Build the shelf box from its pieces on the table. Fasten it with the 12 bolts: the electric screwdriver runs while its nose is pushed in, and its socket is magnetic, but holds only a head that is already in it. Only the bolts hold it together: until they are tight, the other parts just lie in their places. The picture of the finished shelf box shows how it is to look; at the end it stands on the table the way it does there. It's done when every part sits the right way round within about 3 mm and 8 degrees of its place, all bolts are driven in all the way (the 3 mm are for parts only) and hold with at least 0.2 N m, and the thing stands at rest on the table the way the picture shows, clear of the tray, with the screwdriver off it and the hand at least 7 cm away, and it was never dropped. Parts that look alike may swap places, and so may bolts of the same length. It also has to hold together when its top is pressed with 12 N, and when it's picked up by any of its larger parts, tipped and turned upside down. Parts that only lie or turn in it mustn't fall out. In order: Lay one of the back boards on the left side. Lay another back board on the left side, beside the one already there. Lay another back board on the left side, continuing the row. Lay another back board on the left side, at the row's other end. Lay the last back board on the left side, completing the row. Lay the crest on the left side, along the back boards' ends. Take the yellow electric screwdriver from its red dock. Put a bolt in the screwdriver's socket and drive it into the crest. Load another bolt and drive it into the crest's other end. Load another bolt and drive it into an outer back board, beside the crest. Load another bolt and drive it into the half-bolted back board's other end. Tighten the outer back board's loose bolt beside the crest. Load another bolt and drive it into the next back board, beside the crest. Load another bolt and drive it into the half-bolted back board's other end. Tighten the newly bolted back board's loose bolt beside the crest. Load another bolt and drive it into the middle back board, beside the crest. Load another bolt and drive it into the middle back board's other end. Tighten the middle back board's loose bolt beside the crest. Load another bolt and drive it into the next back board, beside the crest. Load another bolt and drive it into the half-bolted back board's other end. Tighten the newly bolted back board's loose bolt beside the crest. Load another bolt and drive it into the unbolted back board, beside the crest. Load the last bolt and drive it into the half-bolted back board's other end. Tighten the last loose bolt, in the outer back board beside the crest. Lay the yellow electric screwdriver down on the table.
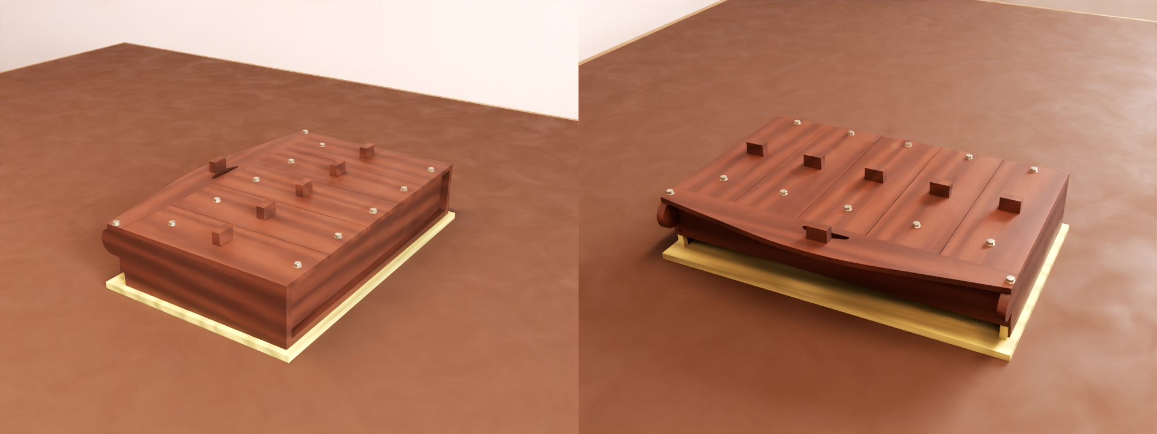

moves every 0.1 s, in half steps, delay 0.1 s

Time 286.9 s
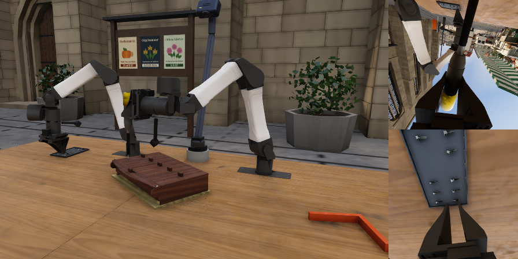C511 R349587558492600499593507463021 L439534497416497554446501416029

hold
hold
hold
hold
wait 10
